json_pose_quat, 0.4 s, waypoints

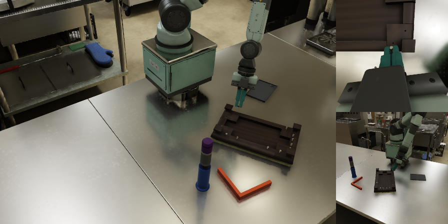R 306 85 74, 23 -33 -92, -77 -64 4, 6. Camera 972 -708 882, -63 42 -65, 56 83 0
{"arm": {"position": [0.306, 0.085, 0.074], "rotation": [0.102, 0.888, -0.413, 0.175], "gripper": 0.006}}

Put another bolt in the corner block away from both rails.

{"arm": {"position": [0.308, 0.081, 0.068], "rotation": [0.127, 0.848, -0.478, 0.190], "gripper": 0.000}}
